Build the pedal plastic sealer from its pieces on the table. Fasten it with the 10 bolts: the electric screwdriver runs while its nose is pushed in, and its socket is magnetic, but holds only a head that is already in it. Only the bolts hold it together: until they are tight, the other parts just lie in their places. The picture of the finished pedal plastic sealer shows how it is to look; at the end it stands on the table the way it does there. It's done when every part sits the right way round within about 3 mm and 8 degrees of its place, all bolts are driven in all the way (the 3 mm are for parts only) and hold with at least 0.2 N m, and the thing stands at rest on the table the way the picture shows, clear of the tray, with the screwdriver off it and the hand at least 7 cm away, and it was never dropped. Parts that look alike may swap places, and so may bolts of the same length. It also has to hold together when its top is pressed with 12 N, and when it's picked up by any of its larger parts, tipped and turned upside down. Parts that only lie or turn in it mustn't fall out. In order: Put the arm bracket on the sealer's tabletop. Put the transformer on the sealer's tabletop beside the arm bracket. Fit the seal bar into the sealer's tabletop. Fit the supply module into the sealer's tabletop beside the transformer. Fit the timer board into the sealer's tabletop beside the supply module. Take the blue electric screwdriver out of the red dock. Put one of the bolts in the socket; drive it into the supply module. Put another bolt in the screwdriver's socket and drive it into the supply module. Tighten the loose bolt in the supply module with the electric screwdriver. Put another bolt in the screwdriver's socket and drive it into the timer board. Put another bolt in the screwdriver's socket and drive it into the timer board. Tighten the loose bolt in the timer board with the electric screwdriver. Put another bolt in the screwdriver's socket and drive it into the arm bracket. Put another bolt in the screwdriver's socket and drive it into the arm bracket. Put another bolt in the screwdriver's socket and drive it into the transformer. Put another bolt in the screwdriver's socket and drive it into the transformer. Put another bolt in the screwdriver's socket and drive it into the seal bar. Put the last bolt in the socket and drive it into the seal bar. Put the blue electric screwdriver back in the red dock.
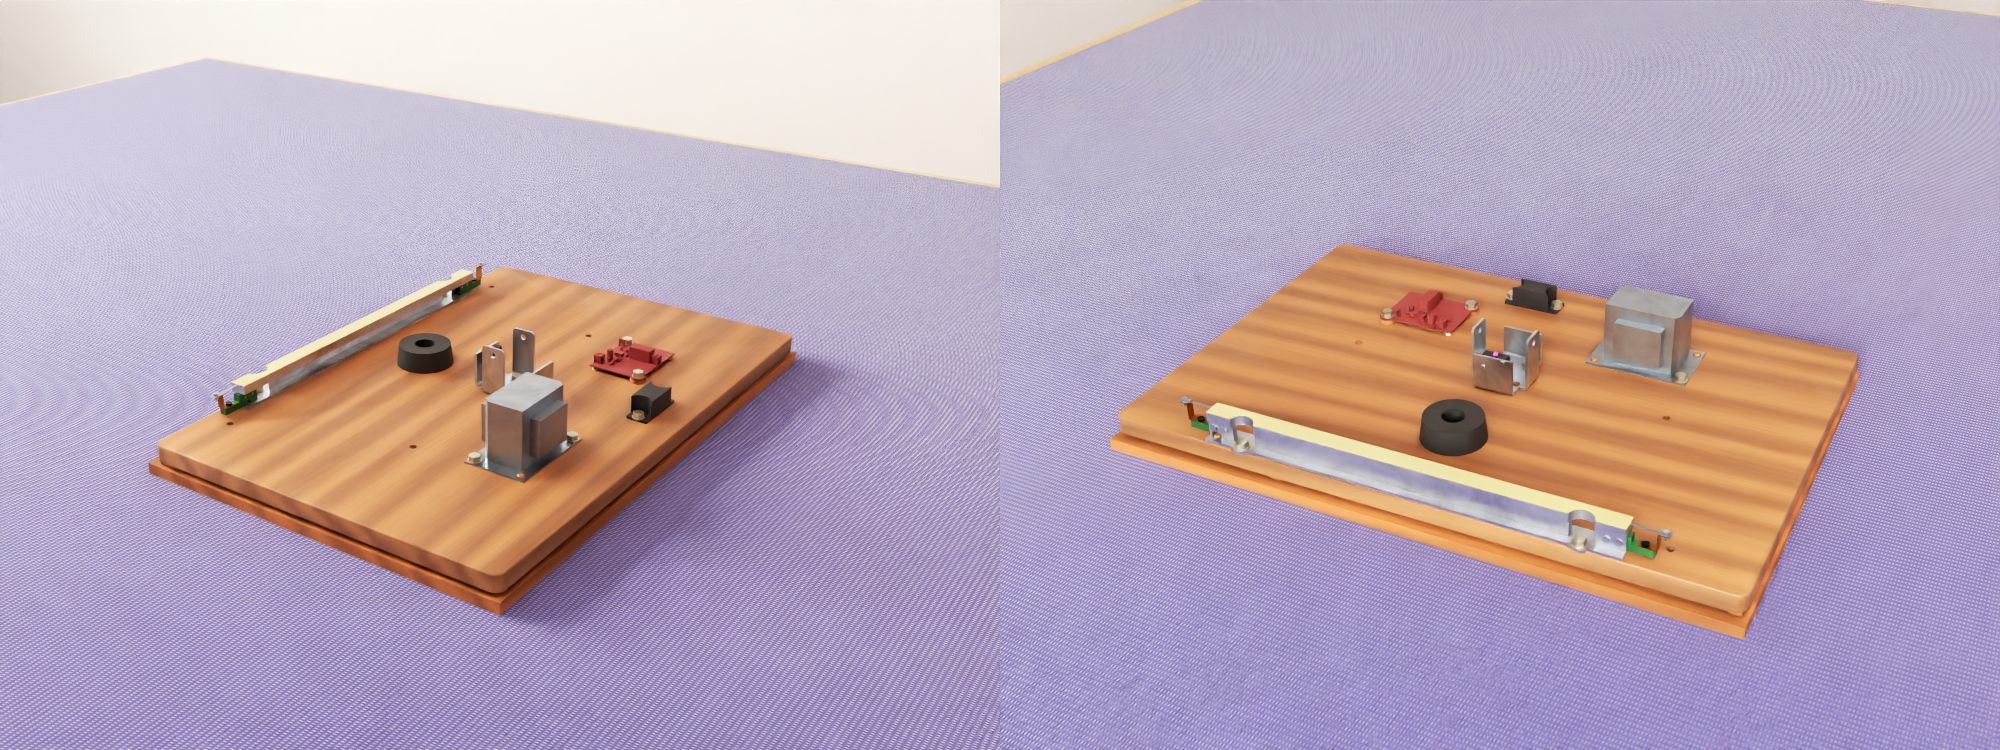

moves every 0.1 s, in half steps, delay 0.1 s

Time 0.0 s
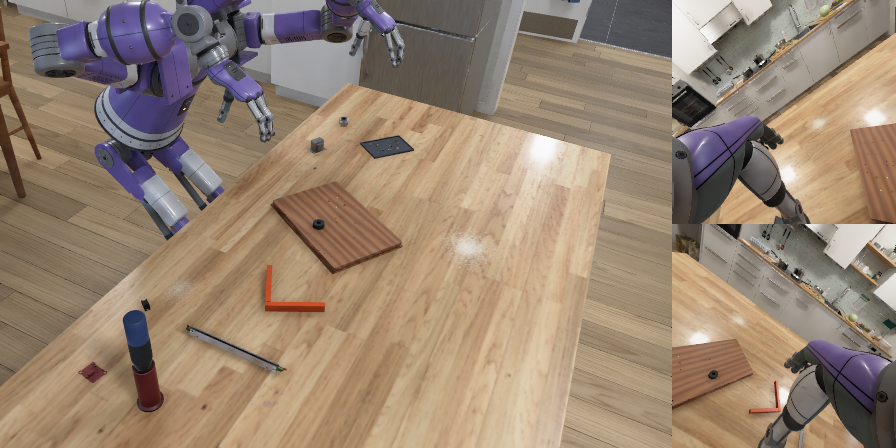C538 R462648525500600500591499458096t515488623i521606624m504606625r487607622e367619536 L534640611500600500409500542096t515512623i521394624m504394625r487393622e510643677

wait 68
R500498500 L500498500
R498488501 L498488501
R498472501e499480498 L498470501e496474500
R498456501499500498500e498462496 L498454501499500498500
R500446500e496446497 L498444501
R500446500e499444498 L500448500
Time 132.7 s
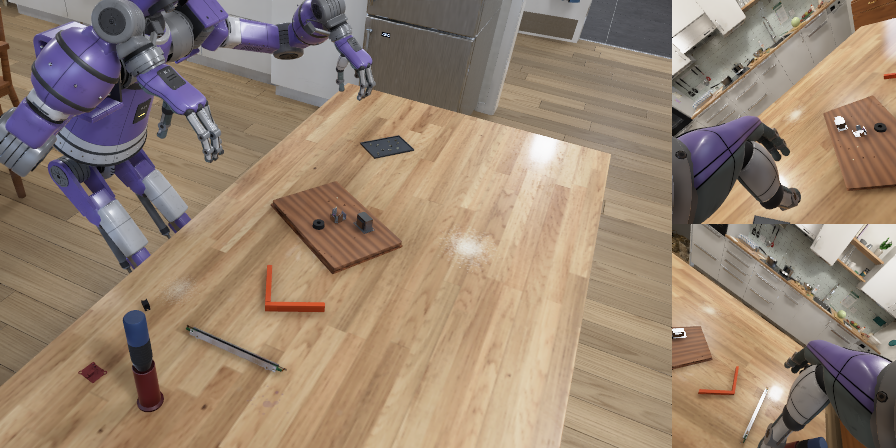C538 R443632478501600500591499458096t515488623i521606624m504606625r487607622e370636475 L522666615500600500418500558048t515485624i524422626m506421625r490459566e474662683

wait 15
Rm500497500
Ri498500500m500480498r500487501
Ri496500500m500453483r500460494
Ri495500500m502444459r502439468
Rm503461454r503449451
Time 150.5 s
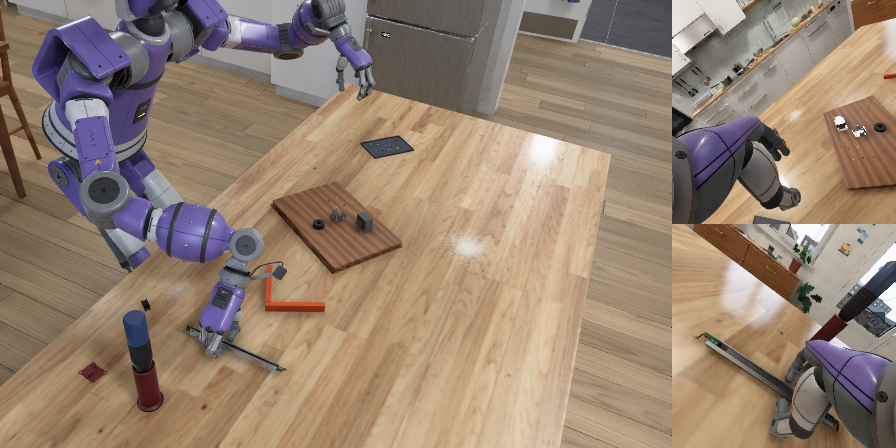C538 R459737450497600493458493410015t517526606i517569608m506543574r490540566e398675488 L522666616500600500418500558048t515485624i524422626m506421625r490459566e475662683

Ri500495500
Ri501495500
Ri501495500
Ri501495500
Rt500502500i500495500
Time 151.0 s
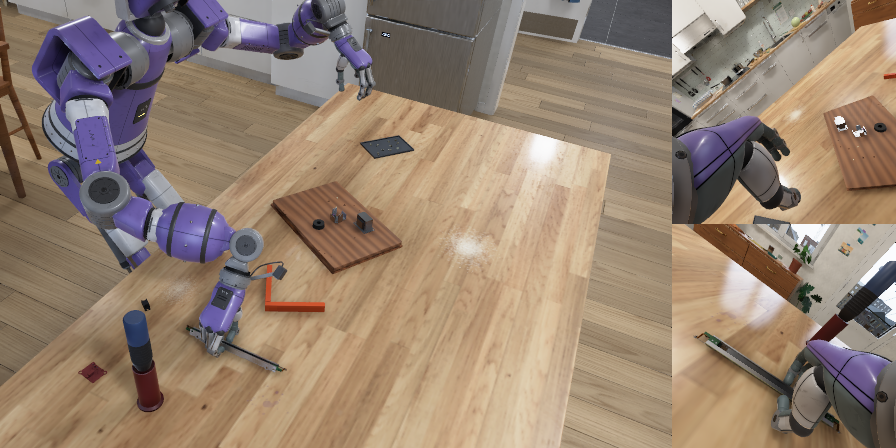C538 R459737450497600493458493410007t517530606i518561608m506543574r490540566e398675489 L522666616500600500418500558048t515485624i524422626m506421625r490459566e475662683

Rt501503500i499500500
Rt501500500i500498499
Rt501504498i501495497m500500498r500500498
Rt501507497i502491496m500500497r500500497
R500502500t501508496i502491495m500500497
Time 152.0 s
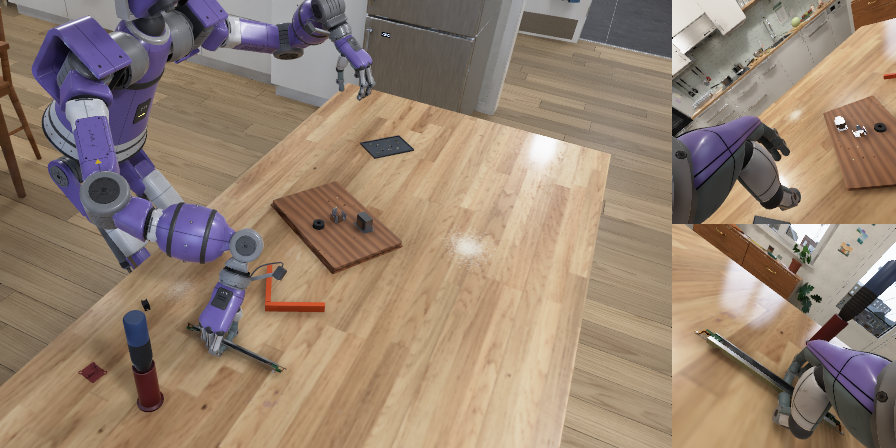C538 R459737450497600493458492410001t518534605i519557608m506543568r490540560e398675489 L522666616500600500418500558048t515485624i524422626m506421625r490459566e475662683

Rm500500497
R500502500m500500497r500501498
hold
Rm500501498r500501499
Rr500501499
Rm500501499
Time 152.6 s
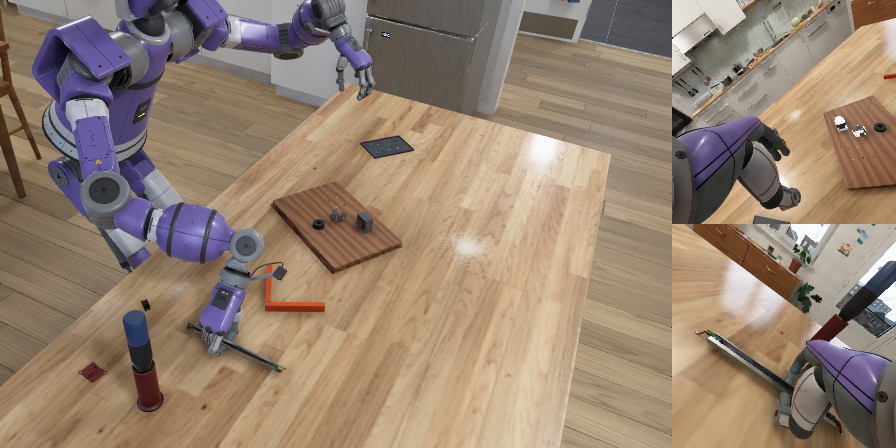C538 R459737450497600493458492410002t518534605i518557608m506545563r490542556e398675489 L522666616500600500418500558048t515485624i524422626m506421625r490459566e475662683

R500504500r499501499
Rr499501499
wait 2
Re497582555
hold
R488508499501502502500
hold
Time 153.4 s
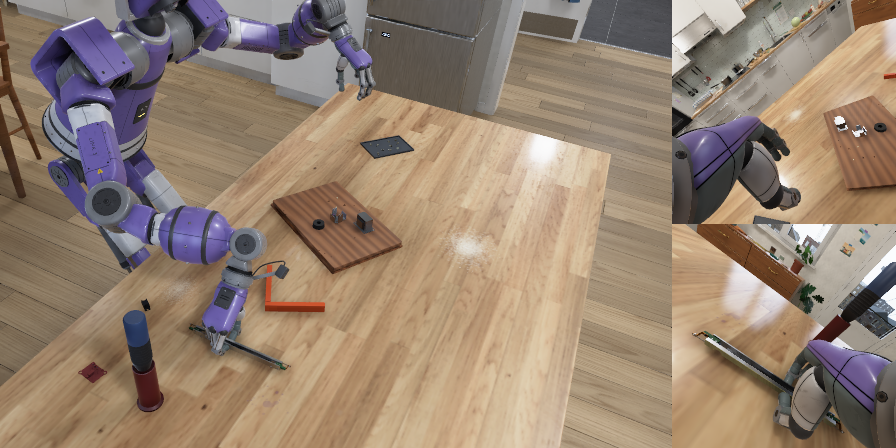C538 R459737450497600493458493409002t518534605i519557608m506545563r489543556e398686495 L522666616500600500418500558048t515485624i524422626m506421625r490459566e475662683

hold
hold
hold
R497502499 Lt500495500i500506500m500505500
R497498499
R497490499i502491495 Li500506500m500505500
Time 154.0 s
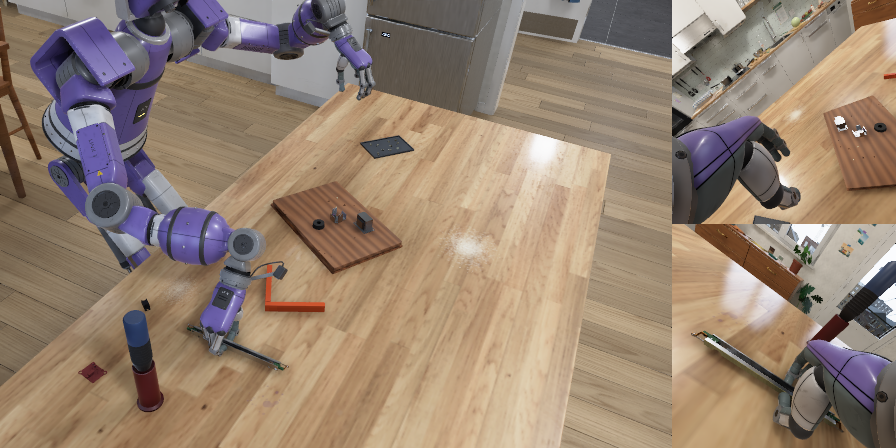C538 R459737450497600493458492409002t518534605i518557608m506545563r489543556e398686495 L522666616500600500418500558041t515482624i524426626m506425625r490459566e475662683

R499478498 Lt500496500i500503500m500505500
R501464502502500499500 Lt500496500
R505448509504500498500 Lt500499500i500502500m500501500
R508440520505500497500 Lt501493499i499505499m500503499r500500499
R516434532509500495500 Lt500499500i500500499m501500500r500501500
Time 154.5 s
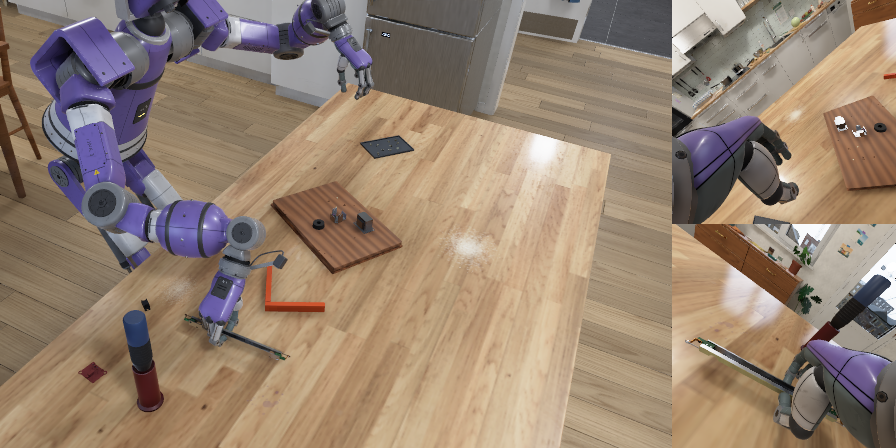C538 R460727452498600495458495409002t517534605i519557608m506545563r489543556e397683493 L522666615500600500418500558032t515477624i524431625m506429625r490459566e475662683

R522436543515500494500 L500500496500502500500i500499500
R530438554520500492500e519470488 L497502486497506499500m500499501r500500501
R532444562522500491500e512438467 L493504470492514497500
R530444563522500491500e510420459 L492504453487524496500
R528446564524500490500e511426469 L489506434482532496500
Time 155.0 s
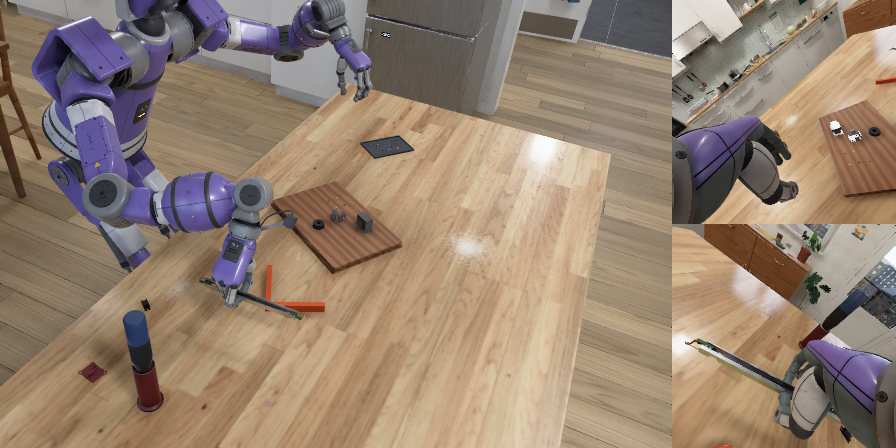C538 R467711466506599511459512410002t517534605i519557608m506545563r489543556e401673488 L521667610502600495424504565032t515477624i524430625m506429626r490460566e475664681

R532450571526500489500e516442483 L486510415477540494500
R533458573529500487500e518460491 L484514407474544493500
R534460575533500485500e515466494 L482516404474548493500
R533462573535500484500e512464492 L481514402474548493500
R532464576537500485500e509462491 L482512399474546493500
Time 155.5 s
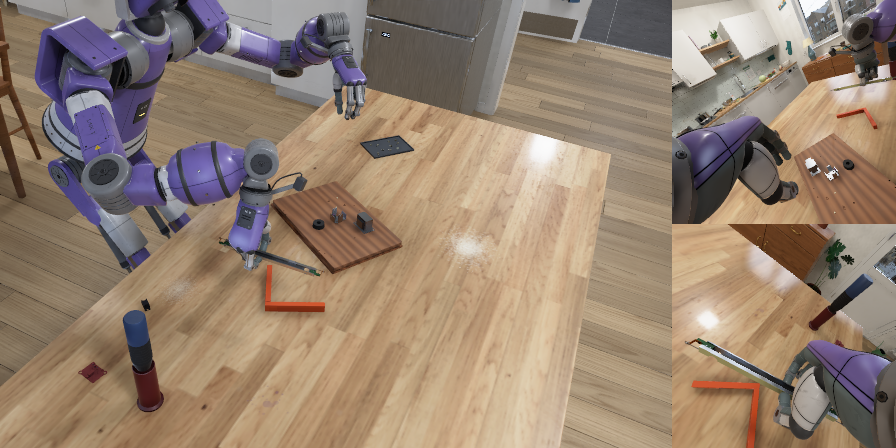C538 R476699486517592535462539416001t517535605i519557608m506545563r489543556e404661485 L517670585501596474456524586032t515477624i524430625m506429626r490460566e477673670

R533470578539500484500e507464492 L484514398474546493500
R536474576538500483500e504468495 L485510400474546493500
R539478577540500482500 L484512398472546494500
R537484577544502480500e505508504 L485512400474546493500
R537492580546502481500 L485514400474546493500
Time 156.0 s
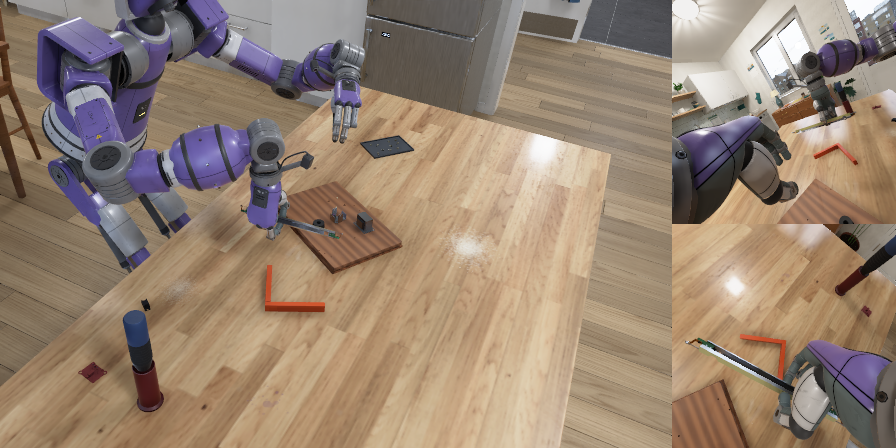C538 R486692508530571563470570435001t517535605i519557608m506545563r489543556e406657485 L512673558490588454495546589032t515477624i524430625m506429626r490460566e479681650

R537494580545500479500 L485514400474546493500
R536498574542500481500 L486514406476542492500
R533498564538500483500t501506497i501490494 L488512416478536493500
R527500553531500486500 L490510433482530496500
R518500536521500489500 L494508454488522495500
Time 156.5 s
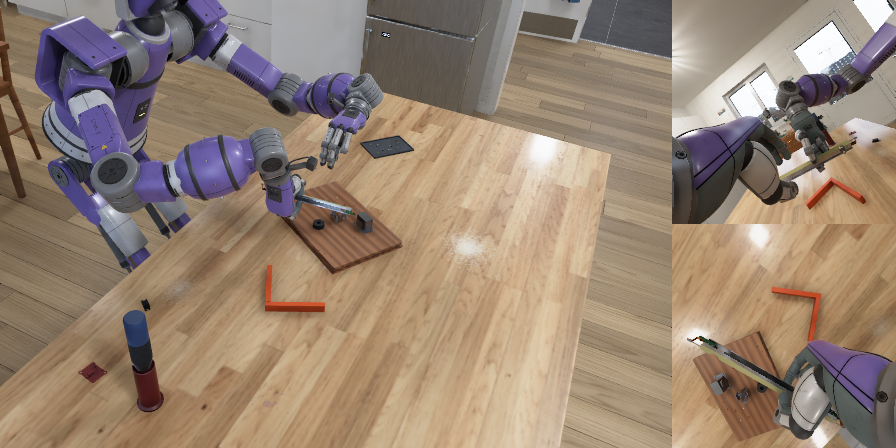C538 R495690526538541583483591463001t517534605i518557608m506545563r489543556e408665488 L508676535475578443527562573032t515477624i524430625m506429626r490460566e479678625

R510500520512500494500 L495504473494512496500
R503500510507500496500 L498502487
hold
hold
hold
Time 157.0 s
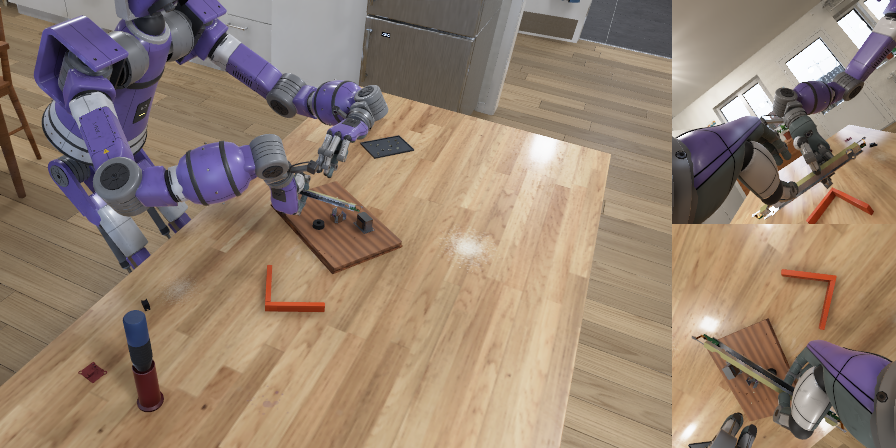C538 R496690529540534585486594469001t518534605i518557608m506545563r489543556e408667489 L507676531473577442532564570032t515477624i524430625m506429626r490460566e479676621

hold
hold
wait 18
Rt500506498
hold
hold
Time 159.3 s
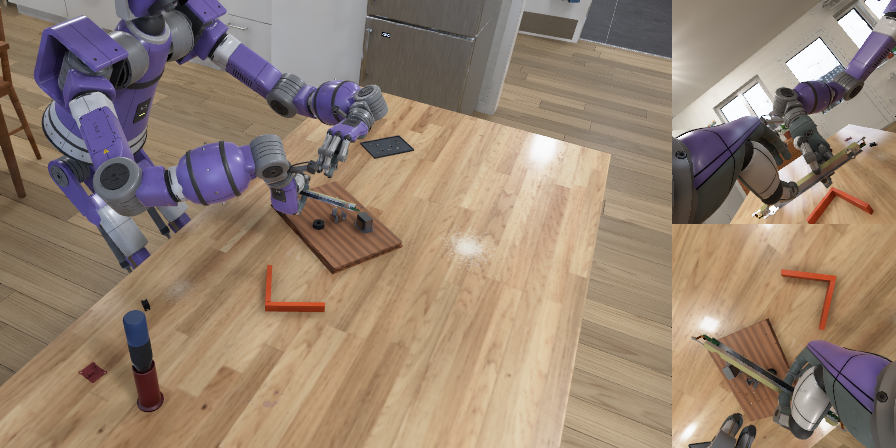C538 R496690529540534585486594469002t517534606i518557608m506545563r489543556e407667489 L507676531473577442532564570032t515477624i524430625m506429626r490460566e479676621

hold
Rt501507497
hold
hold
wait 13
L498502496504500498500
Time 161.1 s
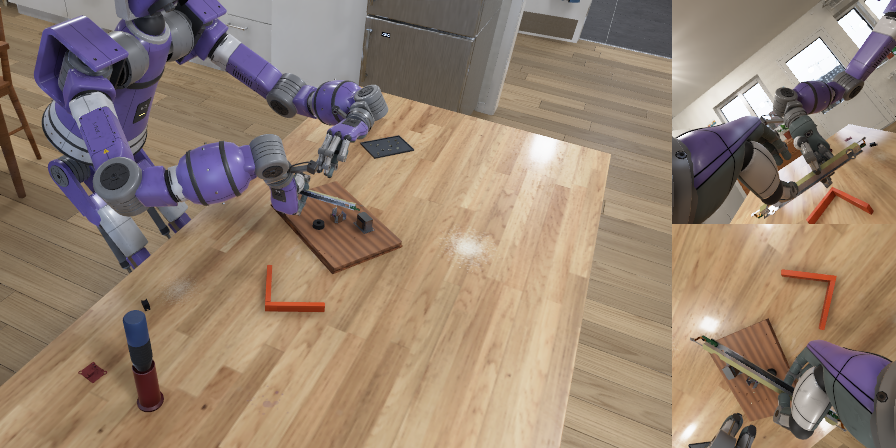C538 R496690529540534585486594469002t517534606i518557608m506545563r489543556e407667489 L507676531473577442532564570032t515477624i524430625m506429626r490460566e479676621

L495504491511498495500
L492504484520498492500
L489506479528496488500
L490508476532496488500
L488510477532496488500
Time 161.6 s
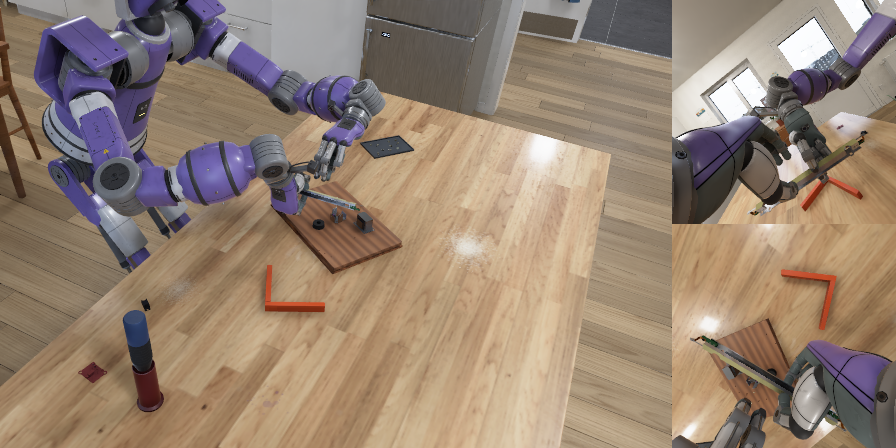C538 R496690529540534585486594469002t517534606i518557608m506545563r489543556e407667489 L505678528481588457535547581032t515477624i524430625m506429626r490460566e481671618

L488510477530496489500
L489514479526496489500
L494518483516498492500
L495524489507500496500
L496524493
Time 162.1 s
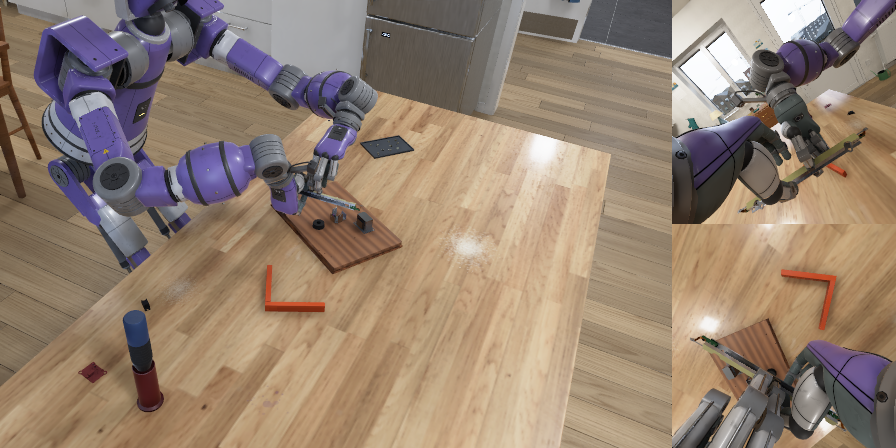C538 R496690529540534585486594469002t517534606i518557608m506545563r489543556e407667489 L503683524488596474536528589032t515477624i524430625m506429626r490460566e481667613

L497522495
L498514496
L499508498
L500504500
L500502500
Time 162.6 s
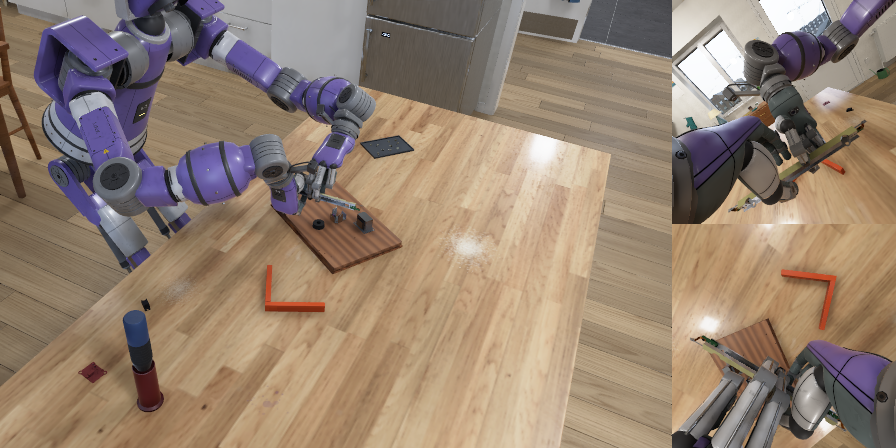C538 R496690529540534585486594469002t517534606i518557608m506545563r489543556e407667489 L503686523488596474536528589032t515477624i524430625m506429626r490460566e480668613

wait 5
Lt500498500i500503500m500503500
Lt500495500i500505500m500506500
Li500505500
Lt500496500i500506500m500506500
Lt500496500i500505500m500506500
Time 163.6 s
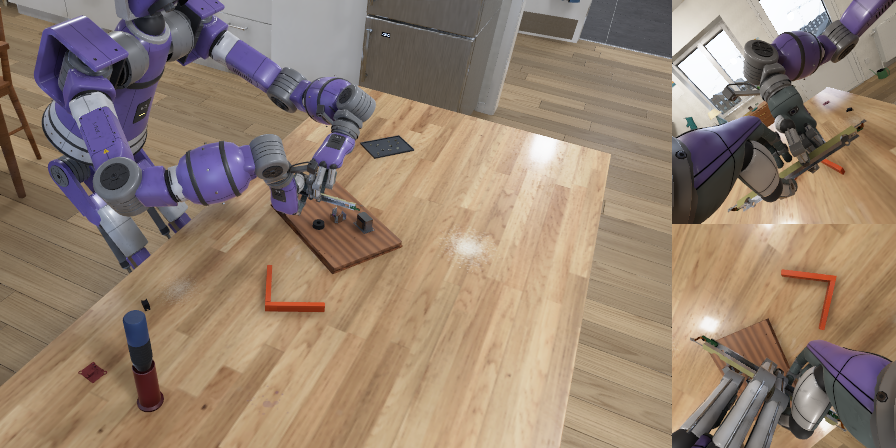C538 R496690529540534585486594469002t517534606i518557608m506545563r489543556e407667489 L503686523488596474536528589021t515472624i524436626m506436626r490460566e480668613

Lt500496500i500506500m500506500
Lt500496500i500506500m500506500
Lt500496500i500506500m500506500
Lt500496500i500506499m500506499
Lt500496500i500506499m500506499
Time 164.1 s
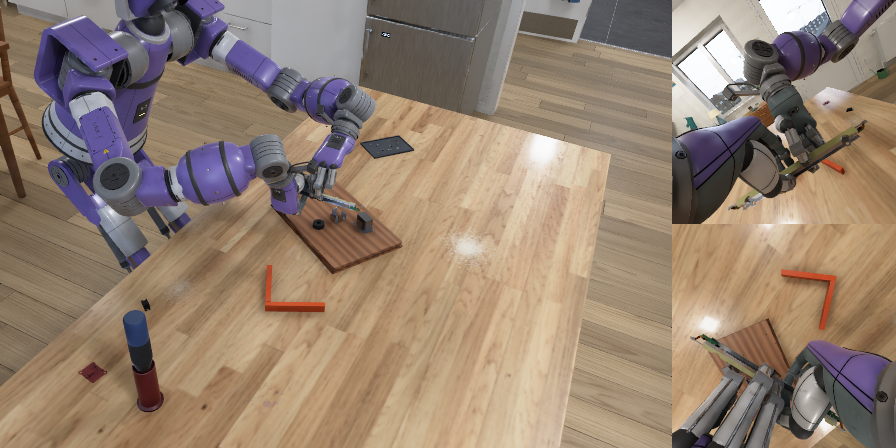C538 R496690529540534585486594469002t517534606i518557608m506545563r489543556e407667489 L503686523488596474536528589007t515467625i524445626m506445626r490460566e480668613

Lt500497499i500502499m500502499
Lt500492497i499503499m500503498r500500498
Lt501487495i498504498m500504497r500500497
Lt501487496i498505498m499505497r500500497
Li499506498m499506497r500500497
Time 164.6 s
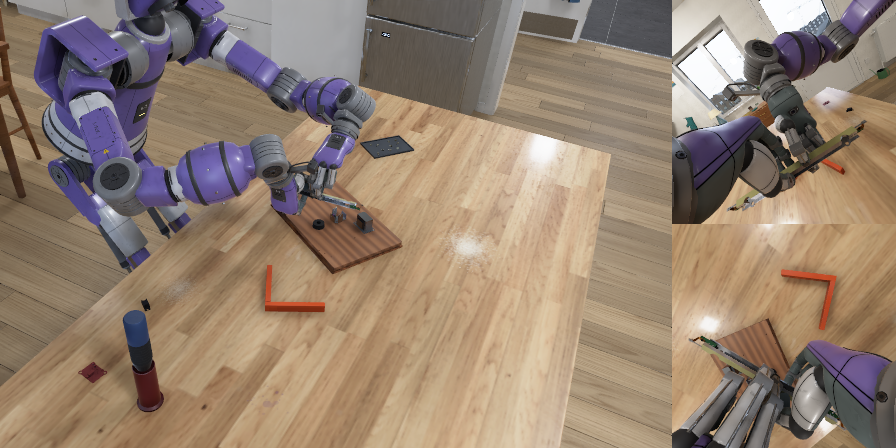C538 R496690529540534585486594469002t517534606i518557608m506545563r489543556e407667489 L503686523488596474536528589005t515465624i523446625m506446625r490460563e480668613

Lr500500497
Lr500500497
Lr500500497
Lr500499497
Lr500499497
hold
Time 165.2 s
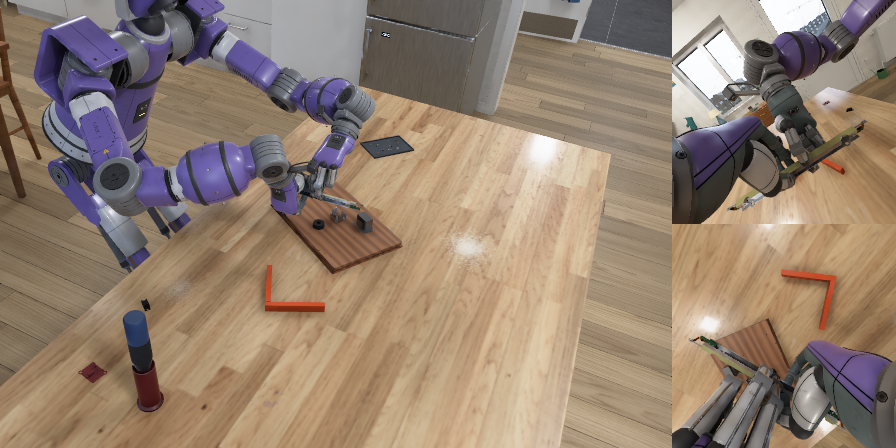C538 R496690529540534585486594469002t517534606i518557608m506545563r489543556e407667489 L503686523488596474536528589005t515465624i524446625m506446625r490459558e480668613

Lr500499498
hold
Lr500499499
Rt500506498i501492496 Lr500499499
Rt500502499i501497499
Rt500499500i500501500
hold
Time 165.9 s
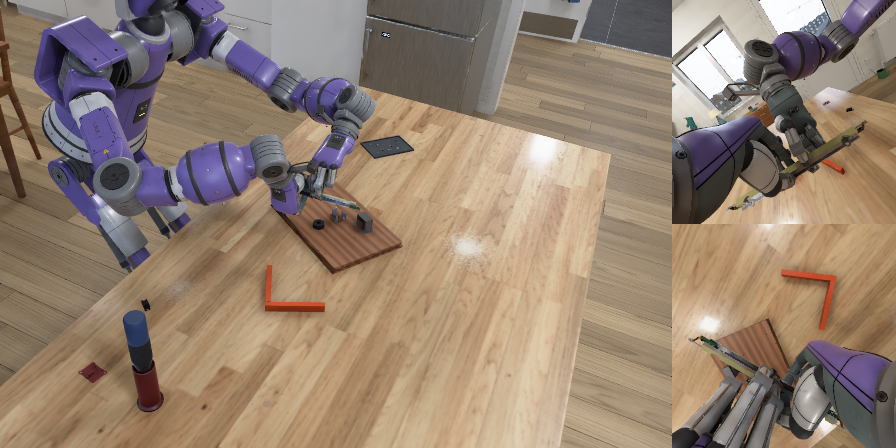C538 R496690529540534585486594469002t517534606i518558609m506545563r489543556e407667489 L503686523488596474536528589004t515465624i524446625m506446625r490457555e480668613

Rt500497500i499501499
Rt500497501i499502499
Rt500495500i499506499m500500501r500500501 Li498506497
Rt500491500i499511500m500499505r500499505
Rt500493500m500498507r501497506 Li498506498m500506498
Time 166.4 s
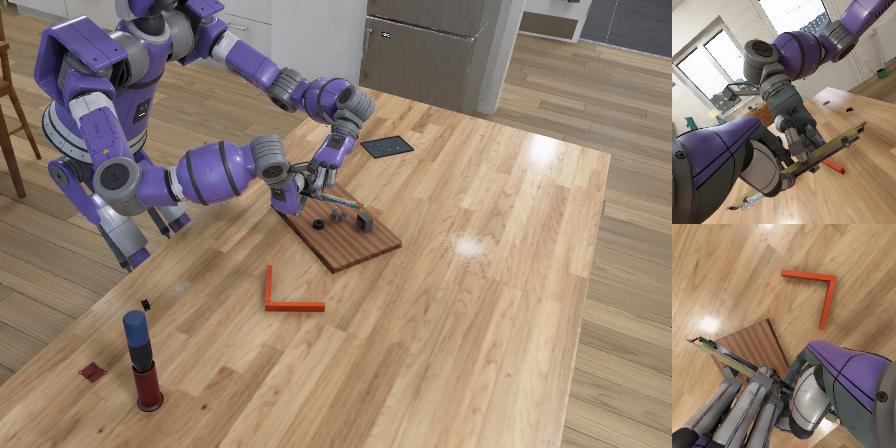C538 R496690529540534585486594469010t517529606i518563608m506545563r489543556e407667489 L503686523488596474536528589004t515465624i524446625m506446625r490457555e480668613

Rt500496500m500499507r501498507
Rm500500506r500499505
Rr500500504
Rm500500503
hold
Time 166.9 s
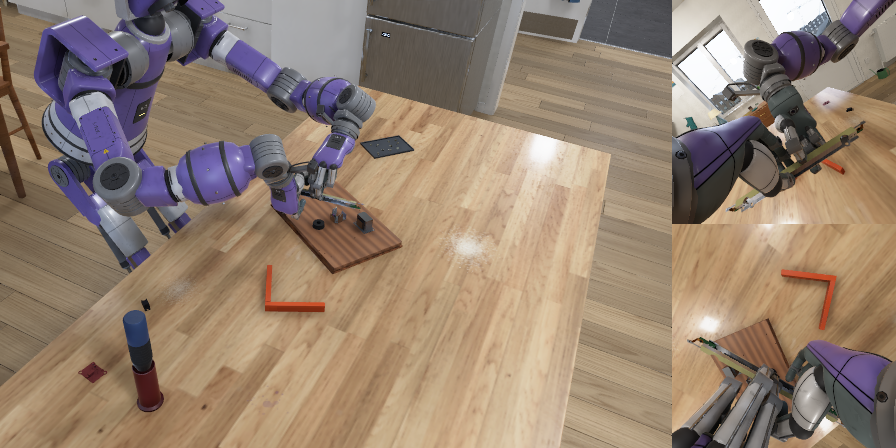C538 R496690529540534585486594469019t517523606i517571608m506543573r490540566e407667489 L503686523488596474536528589004t515465624i523446625m507446626r490457555e480668613

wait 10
R500500496
R497498490
R493494481
R489490474
R485486467
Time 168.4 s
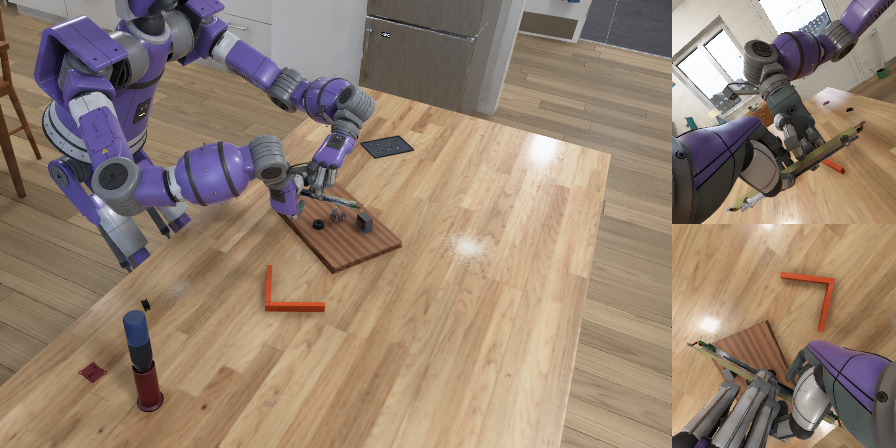C538 R495689526540534585486594469019t517523606i517571608m506543574r490540566e406666488 L503686523488596474536528589004t515465624i523446625m507446626r490457555e480668613

R483484462 L500500500502500499500
R479482450495494498500 L499498498505500497500
R477480442488488495500 L499496498511502495500m499506497
R477480438482478491500 L498496496518502491500
R477482438476470488500 L498494496523502488500
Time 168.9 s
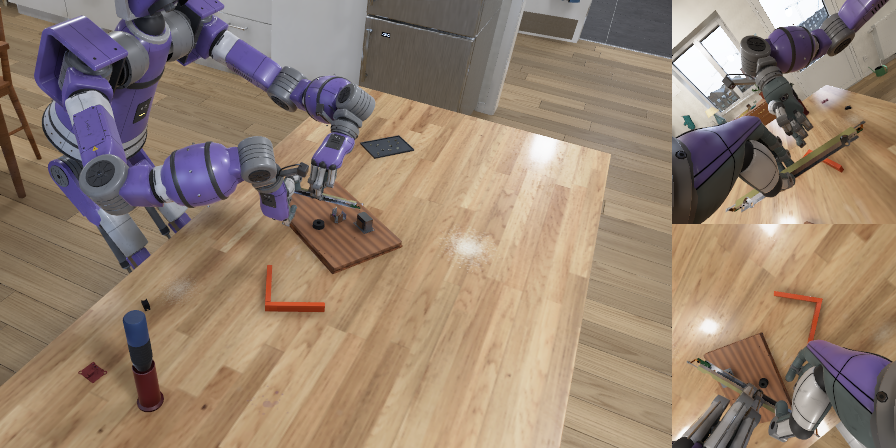C538 R490685514536538585490592463019t517523606i517571608m506543574r490540566e402662484 L503686523491597479537523590004t515465624i523446625m506446626r490457555e481665611

R480484438470462486500 L496498497526496489500
R481486436468460485500 L496500502524488490500
R480486434465460484500 L495506507519476493500
R478484435465460484500 L495510512513464495500
R479486441467460483500 L493518517506452499500
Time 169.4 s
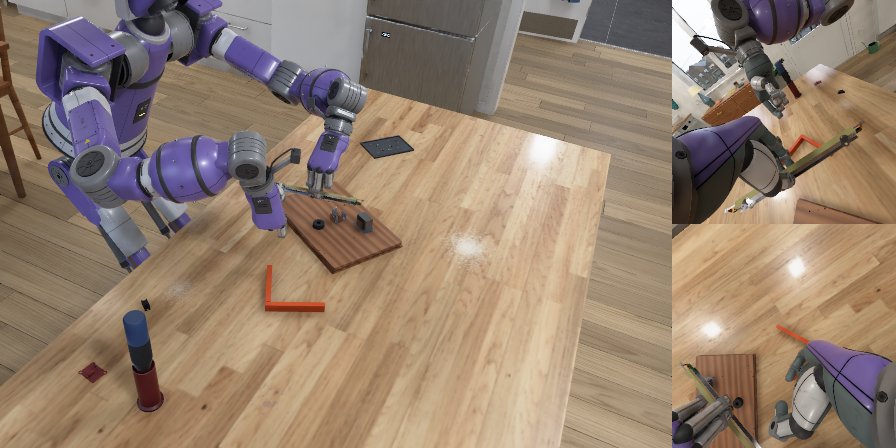C538 R483682497513558580518578440019t517523606i517571608m506543574r490540566e400655482 L502686524500600499527501596004t515465624i523446625m506446626r490457555e481662610

R483484448467460483500 L494520519503446501500
R482484464467460483500 L492522520500444500500e504536547
R482482478468460485500 L494520519500444500500
R480480488468460485500 L494522519498444501500
R479478490467460483500 L493522517498444501500
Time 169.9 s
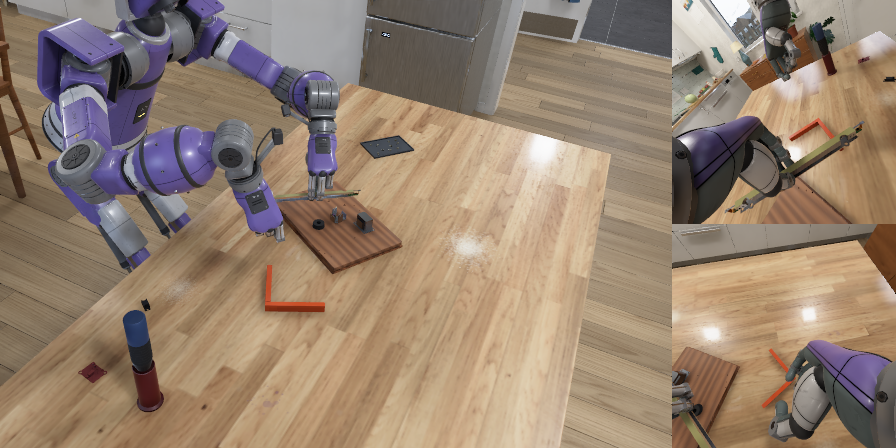C538 R478678486497579561551554433019t517523606i517571608m506543574r490540566e395652479 L501692529500600500479500598004t515465624i523446625m506446626r490457555e482671620

R478478493467460483500 L493522517500442500500
R478480493468460485500 L493520517500442500500
R477480494468460485500e461486489 L493522517501442502500
R475480495468460485500 L494520519501444502500
R475480495468460485500 L493518517502444499500
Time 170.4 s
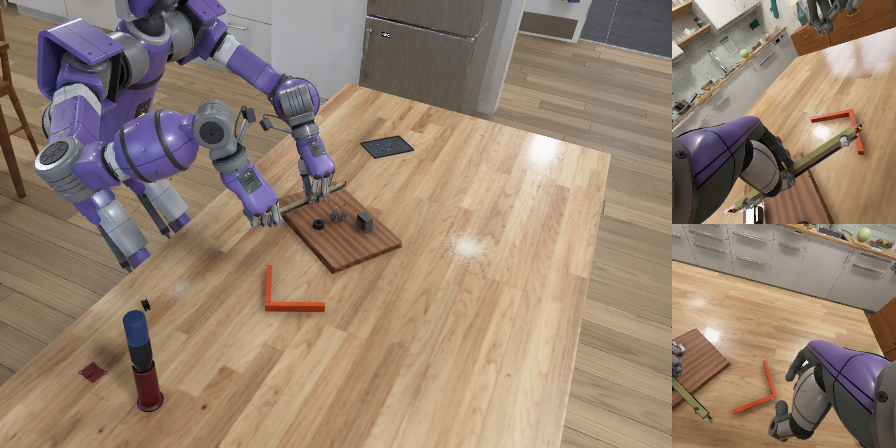C538 R472673483492594532579526445019t517523606i517571608m506543574r490540566e385649476 L499697534500600500433500575004t515465624i523446625m506446626r490457555e479678621

R475480495468460485500 L494516514502444499500
R478482496469462484500 L494516514500444500500e489502479
R479484495473466487500 L493514513500442500500e499486480
R486488494481476489500 L496512513500442500500e507476478
R491492496487484493500 L497514513503442501500e507472474
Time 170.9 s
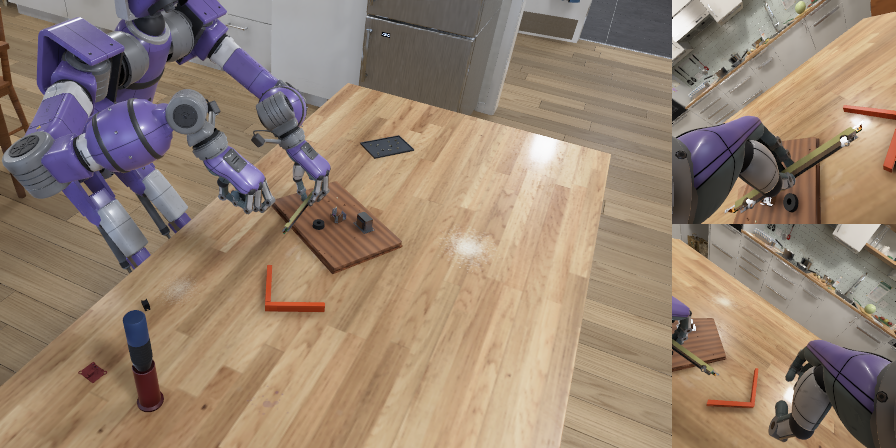C538 R466669481498600504595503470019t517523606i517571608m506543574r490540566e374647475 L498701537500600500405500533004t515465624i523446625m506446626r490457555e477678617

R495496498 L497514511502444499500e505472470
L495514512500442500500e502472470
R500502500500500500500 L495516512500444500500e501474470
L497514511501444502500e510452470
L495518512501446502500e517434471
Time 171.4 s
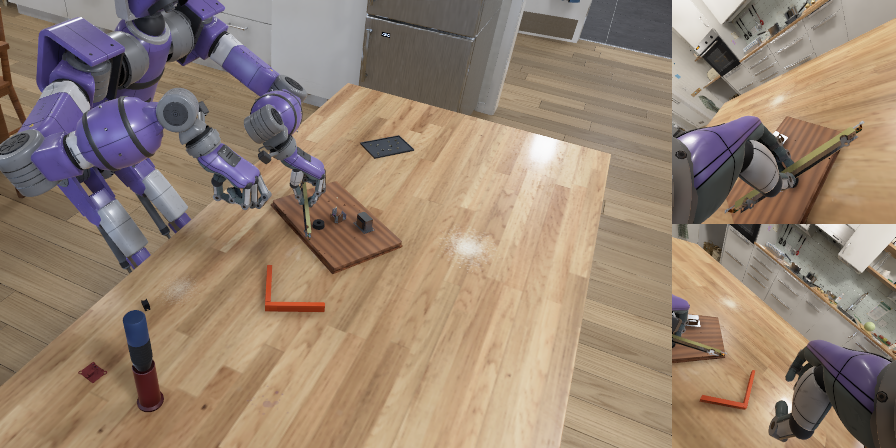C538 R465668480501600499597499475019t517523606i517571608m506543574r490540566e372647475 L496705541500600500402500482004t515465624i523446625m506446626r490457555e478670609

L497520515500448500500e514436475
L494528519500456500500t500488496e505466484
L492538520500468500500e498492492
L493550517500482500500e500500500
L495554516500492500500e504494503
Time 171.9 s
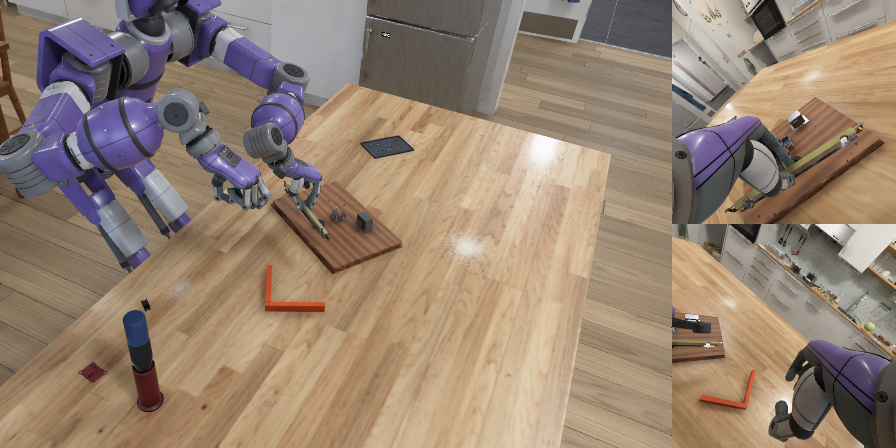C538 R465668480501600500597499475019t517523606i517571608m506543574r490540566e372647475 L495713545500600500415500447004t515465624i523446625m506446626r490457555e480662606

L496548513e504492503
L497536508e502492499
L499524503
L501516502
hold
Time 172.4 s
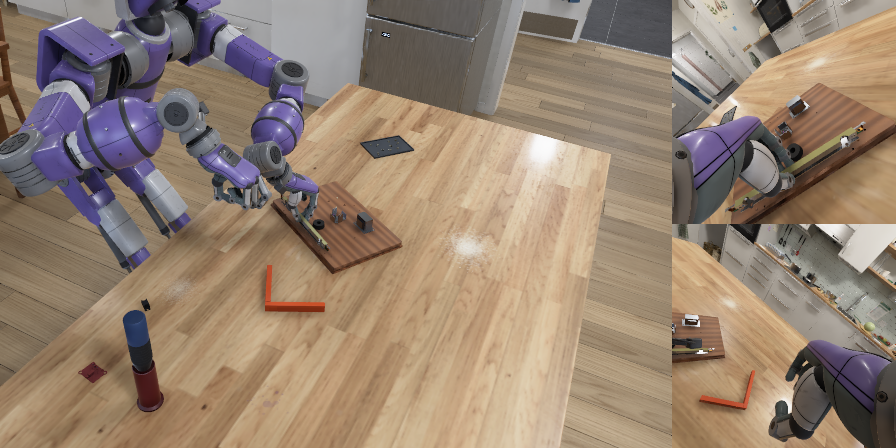C538 R465668480501600500597499475019t517523606i517571608m506543574r490540566e372647475 L494723547500600500416500446004t515465624i523446625m506446626r490457555e480661606

hold
hold
hold
hold
hold
hold
hold
hold
hold
Lt501488496
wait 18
Li499507497
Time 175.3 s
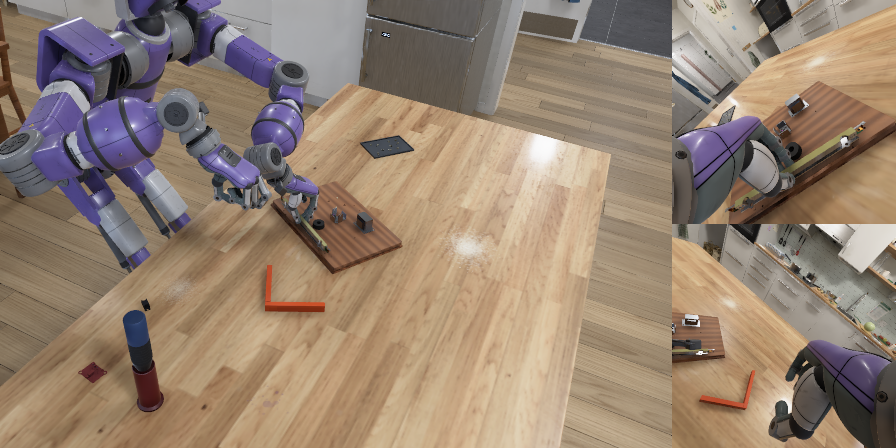C538 R465668480501600500597499475019t517523606i517571608m506543574r490540566e372647475 L494723547500600500416500446004t515465624i523446625m506446626r490457555e480661607

hold
hold
Li499506498
hold
hold
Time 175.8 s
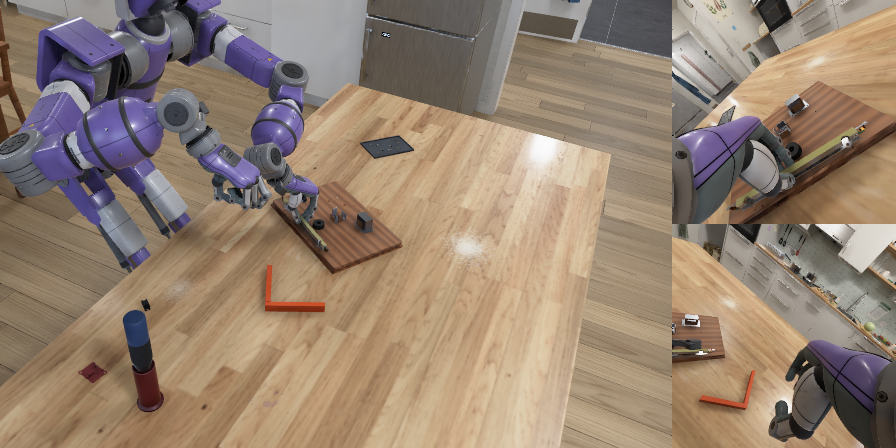C538 R465668480501600500597499475019t517523606i517571608m506543574r490540566e372647475 L494723547500600500416500446004t515465624i524446625m506446626r490457555e480661607

hold
hold
Lt502488497
hold
hold
Lt501488496
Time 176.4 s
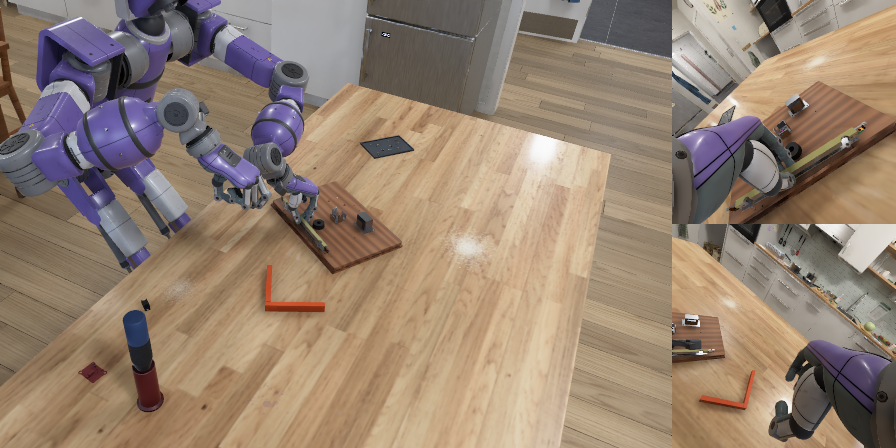C538 R465668480501600500597499475019t517523606i517571608m506543574r490540566e372647475 L494723547500600500416500446004t515465624i524446625m506446626r490457555e480661607

hold
hold
hold
L499502498499500498500m500505497
L501506497496500497500
L500512496494502496500
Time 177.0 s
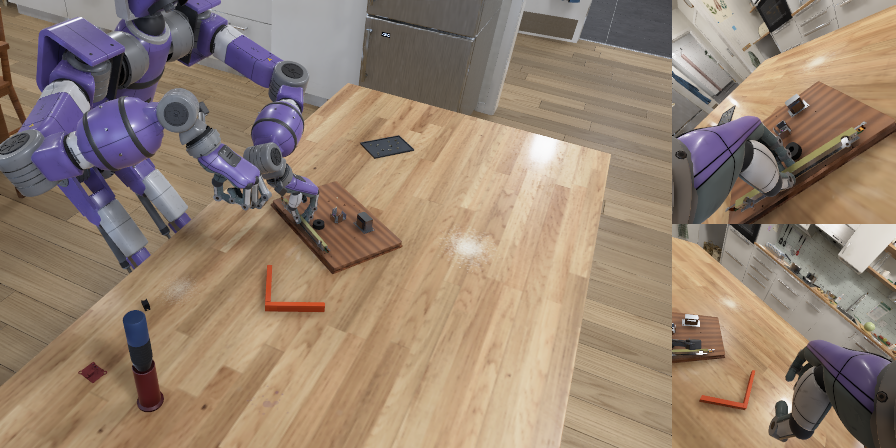C538 R465668480501600500597499475019t517523606i517571608m506543574r490540566e372647475 L494724547501600500416501446004t515465624i524446625m506446625r490457555e480661607

L501514497492502497500m500505498
L499514498
L500512500497500499500
L500510500m499506497
hold
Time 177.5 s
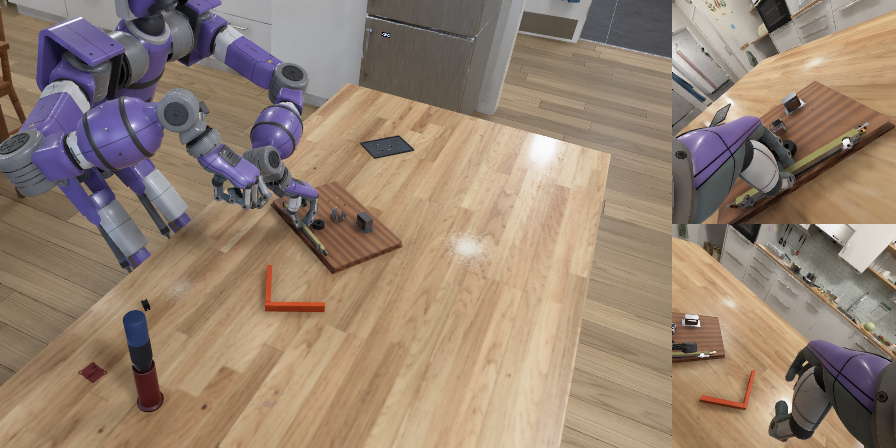C538 R465668480501600500597499475019t517523606i517571608m506543574r490540566e372647475 L495727546503600495416500447004t515465624i524446625m507445626r490457555e480663608

L501504502
hold
hold
hold
hold
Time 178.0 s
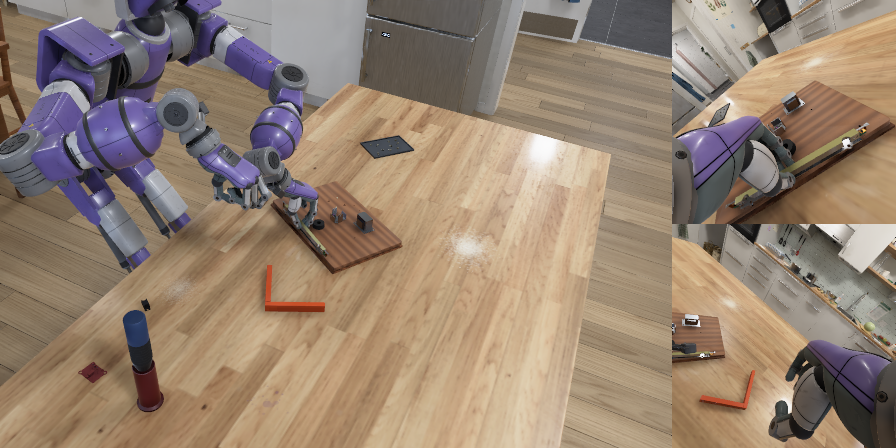C538 R465668480501600500597499475019t517523606i517571608m506543574r490540566e372647475 L495727546503600495415500447004t515465624i524446625m506446625r490457555e480663608

Li498507497
hold
hold
Lm500505498
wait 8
Lt502488497
hold
